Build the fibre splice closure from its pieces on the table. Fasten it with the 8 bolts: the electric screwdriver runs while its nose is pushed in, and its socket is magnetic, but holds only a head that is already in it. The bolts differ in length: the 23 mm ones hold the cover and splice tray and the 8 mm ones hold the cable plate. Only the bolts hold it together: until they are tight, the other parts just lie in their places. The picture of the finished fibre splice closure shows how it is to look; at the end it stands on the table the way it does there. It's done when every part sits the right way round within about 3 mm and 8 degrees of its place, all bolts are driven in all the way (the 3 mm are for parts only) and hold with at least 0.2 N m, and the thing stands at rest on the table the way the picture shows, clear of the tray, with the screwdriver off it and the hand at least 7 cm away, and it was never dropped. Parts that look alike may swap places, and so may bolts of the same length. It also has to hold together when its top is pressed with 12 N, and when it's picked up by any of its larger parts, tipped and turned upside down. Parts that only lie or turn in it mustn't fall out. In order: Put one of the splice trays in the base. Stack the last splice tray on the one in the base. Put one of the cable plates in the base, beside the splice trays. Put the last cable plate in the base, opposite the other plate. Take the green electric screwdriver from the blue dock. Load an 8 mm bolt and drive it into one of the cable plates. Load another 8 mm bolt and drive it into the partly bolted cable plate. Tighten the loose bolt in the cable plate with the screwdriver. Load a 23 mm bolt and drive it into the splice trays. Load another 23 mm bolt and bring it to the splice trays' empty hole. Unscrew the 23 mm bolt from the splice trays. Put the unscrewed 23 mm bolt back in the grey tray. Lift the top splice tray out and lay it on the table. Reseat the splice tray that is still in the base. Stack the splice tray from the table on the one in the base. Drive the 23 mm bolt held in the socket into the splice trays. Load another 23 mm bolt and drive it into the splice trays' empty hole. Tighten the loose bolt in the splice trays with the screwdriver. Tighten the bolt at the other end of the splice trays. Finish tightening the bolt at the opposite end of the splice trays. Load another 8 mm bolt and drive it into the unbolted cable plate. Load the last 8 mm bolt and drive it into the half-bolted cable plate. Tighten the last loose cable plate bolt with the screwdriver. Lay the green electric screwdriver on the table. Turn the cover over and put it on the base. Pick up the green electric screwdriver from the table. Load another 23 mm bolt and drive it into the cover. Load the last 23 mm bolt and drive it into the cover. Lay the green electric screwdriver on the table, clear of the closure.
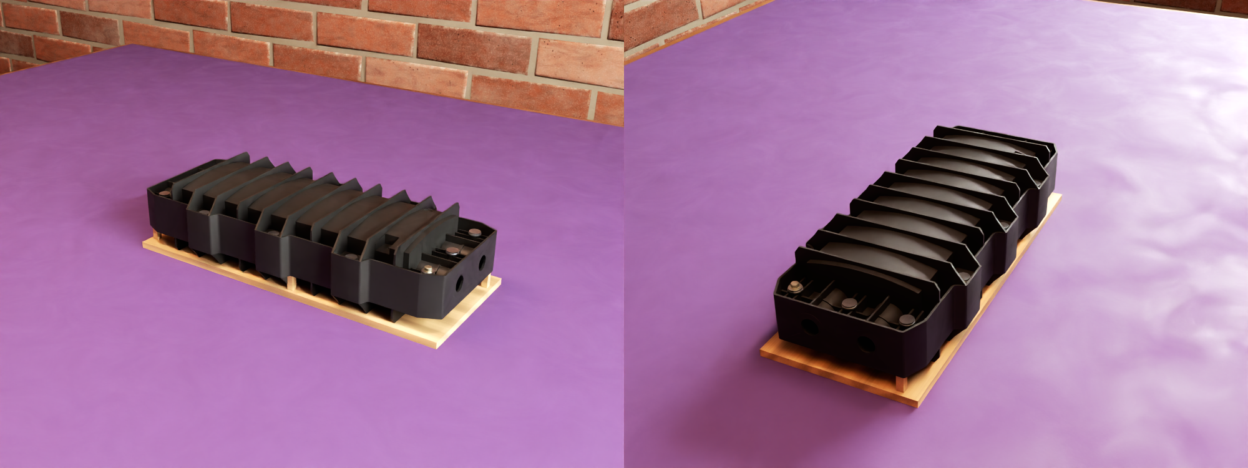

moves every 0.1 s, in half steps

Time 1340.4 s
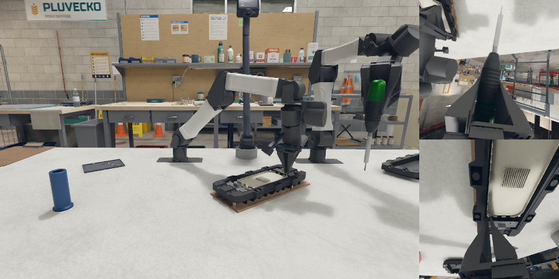C513 R567560421523595520418507557006 L608513397444560443573503432035

hold
hold
hold
hold
hold
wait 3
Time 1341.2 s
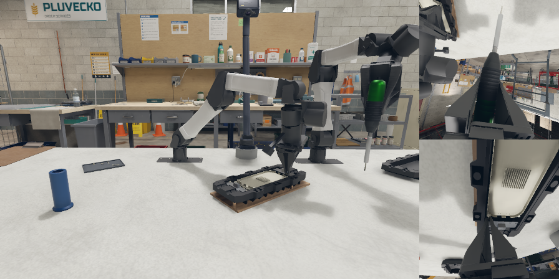C513 R567560421523595521417507556006 L608513397444560443573503432035

hold
hold
hold
hold
hold
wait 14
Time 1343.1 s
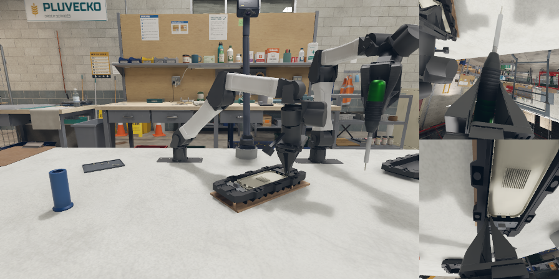C513 R567560421523595521417508556006 L608513397444560443573503432035

hold
hold
hold
hold
hold
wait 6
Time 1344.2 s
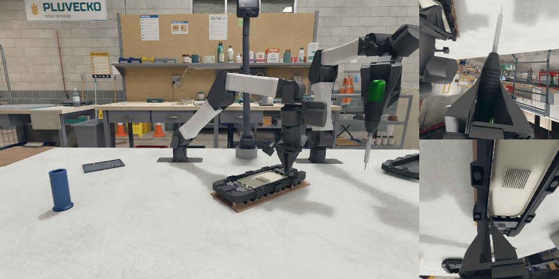C513 R567560420523595521417508556006 L608513397444560443573503432035

hold
hold
hold
hold
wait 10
R498514502506498502514
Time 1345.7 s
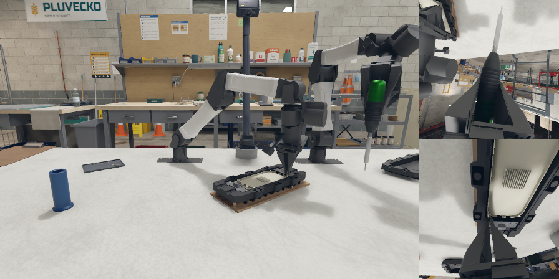C513 R567560420523595521417508556006 L608513397444560443573503432035

R498514502506498502511
hold
hold
hold
hold
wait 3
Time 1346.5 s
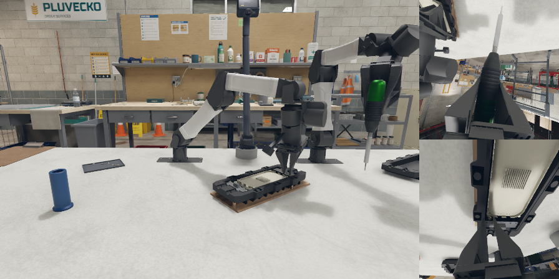C513 R567560420523595521417508556017 L608513397444560443573503432035

hold
hold
hold
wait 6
R498510498504506502500
R500492488500534498500
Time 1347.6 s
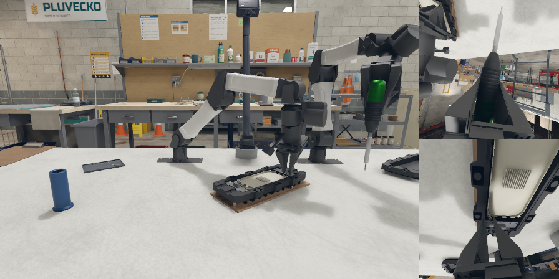C513 R567560420523595520418508556017 L608513397444560443573503432035

R502476478496568494500
R505472472498604492500
R505470472500630490500
R508464478500644488500
R510466484502652488500
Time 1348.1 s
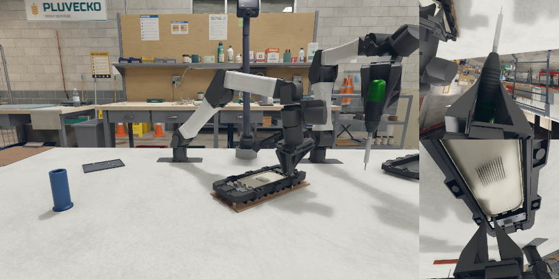C513 R566560419529595509458505591017 L608513397444560443573503432035

R510468488504654488500
R508470490504654488500
R506472490504654488500
R500478494504654490500
R494494498504654498500
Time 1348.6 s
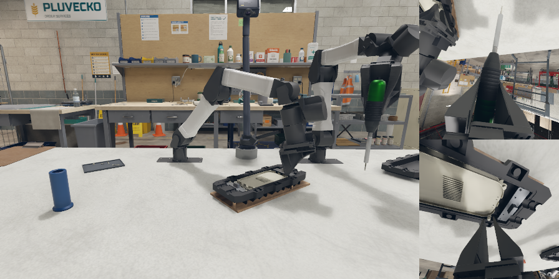C513 R566560419528595489538500593017 L608513397444560443573503432035

R490508504506654504500
R488510504506652504500
R488510508506652506500
R486510510506652506500
R486508512506652508500
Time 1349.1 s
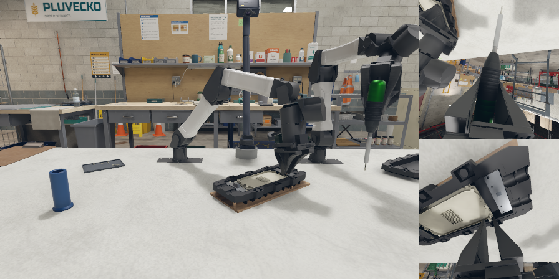C513 R564561420512596476593497536017 L608513397444560443573503432035

R488510510504652508500
R488516510504648508500
R488520510504640508500
R488522508504624510500
R496520504504590508500
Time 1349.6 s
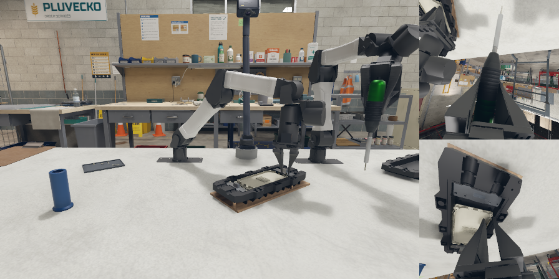C513 R564561421493597477592497461017 L608513397444560443573503432035

R502516500502558506500
hold
hold
hold
hold
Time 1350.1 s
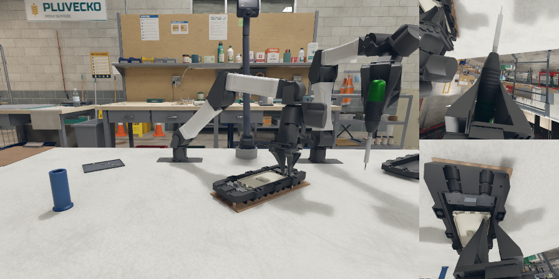C513 R564561420490597480584497446017 L608513397444560443573503432035

R498514502
hold
hold
hold
hold
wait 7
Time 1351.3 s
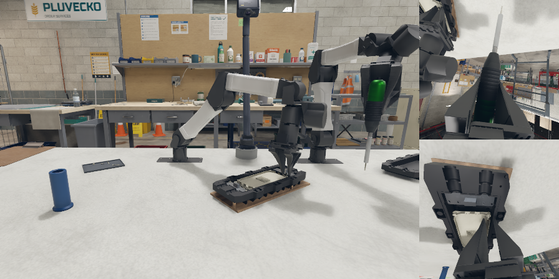C513 R564561420490597480584497445017 L608513397444560443573503432035

hold
hold
hold
hold
hold
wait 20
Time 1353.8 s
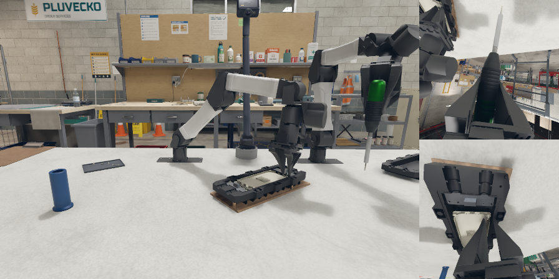C513 R564561421490597480584497445017 L608513397444560443573503432035

hold
hold
hold
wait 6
R498514502500502506483
hold
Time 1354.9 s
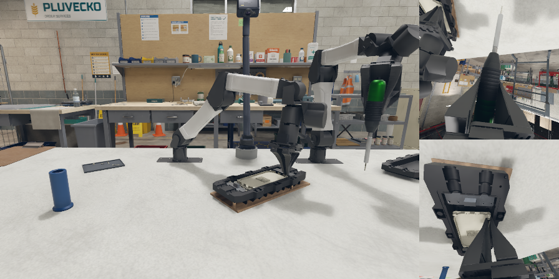C513 R564561420490597480584497445006 L608513397444560443573503432035

hold
hold
hold
hold
hold
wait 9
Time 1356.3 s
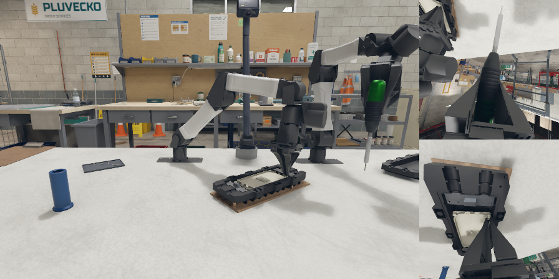C513 R564561420490597479584497445006 L608513397444560443573503432035

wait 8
R498510502
R500484500498502498500
R504460496494502492500
R504454496494502490500
R504452498494502490500
R504450498492502490500
R504450498
R504452498494502490500
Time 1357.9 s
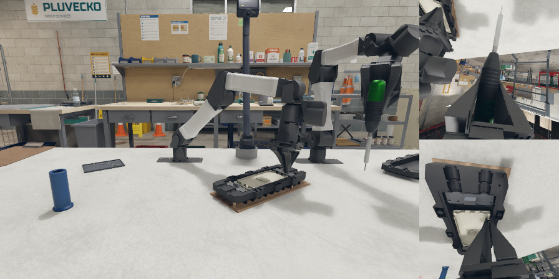C513 R564560420491597479583496445006 L608513397444560443573503432035

hold
hold
hold
hold
hold
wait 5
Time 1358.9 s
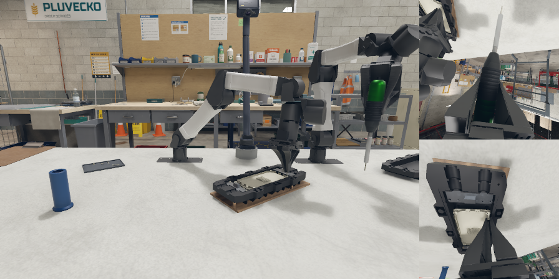C513 R564559420492597478583495445006 L608513397444560443573503432035

hold
hold
hold
hold
hold
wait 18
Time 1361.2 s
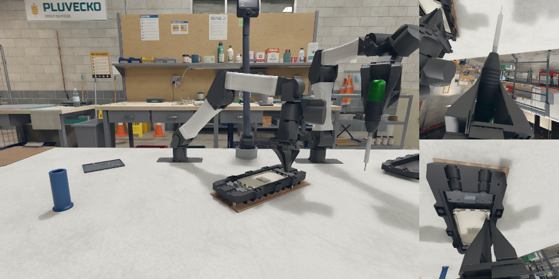C513 R564559420492597478583495445006 L608513397444560443573503432035

hold
hold
hold
hold
hold
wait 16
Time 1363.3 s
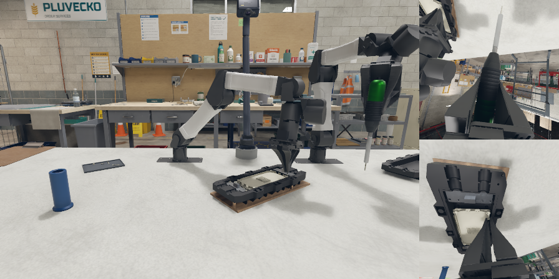C513 R565558420492597478583495445006 L608513397444560443573503432035

hold
hold
hold
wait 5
R502464500494502492500
R504458498
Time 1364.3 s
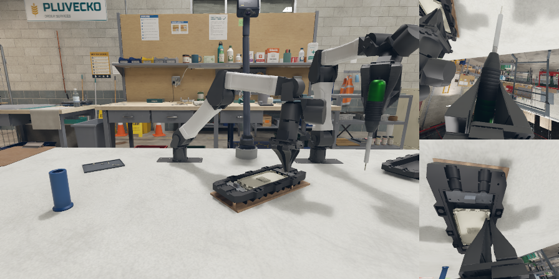C513 R565558420492597478583495445006 L608513397444560443573503432035

R504456498494502490500
R502460498
hold
hold
hold
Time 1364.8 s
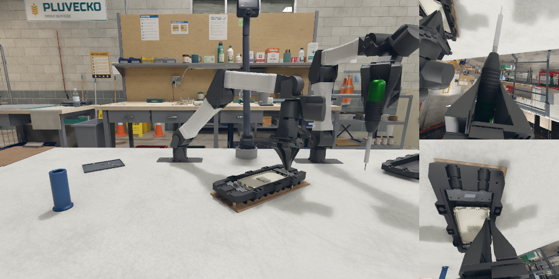C513 R565557420493597477583493445006 L608513397444560443573503432035

R502472500
R502474500496502494500
hold
hold
hold
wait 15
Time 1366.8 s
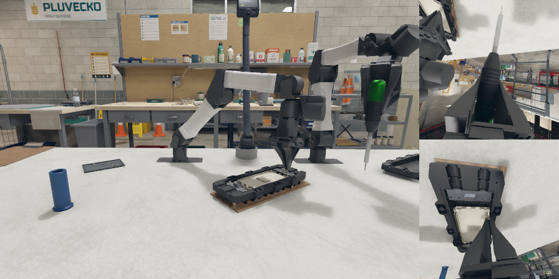C513 R565557420493597477583493445006 L608513397444560443573503432035

hold
hold
hold
hold
hold
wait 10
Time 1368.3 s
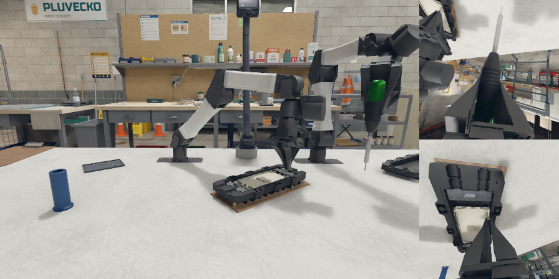C513 R565556420493597477583493445006 L608513397444560443573503432035

hold
hold
hold
hold
hold
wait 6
